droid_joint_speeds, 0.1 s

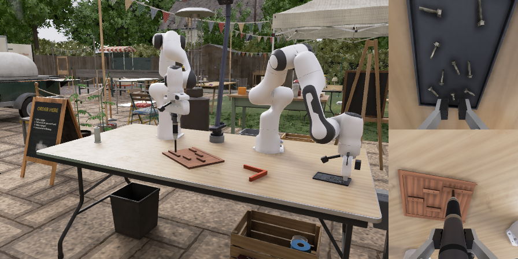R joints 4 -7 34 144 6 42 56, 418 -79 219, 0 0 -100, -38 -93 0, 30. L joints -25 35 -23 125 31 25 14, 396 784 24, 0 0 -100, -100 4 0, 14. Camera 1811 738 511, -87 -44 -21, -45 89 0

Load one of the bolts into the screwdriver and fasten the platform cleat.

[0.00, -0.01, 0.00, 0.01, 0.01, -0.01, 0.00, 1.00, 0.00, 0.00, 0.00, 0.00, 0.00, 0.00, 0.00, 0.83]
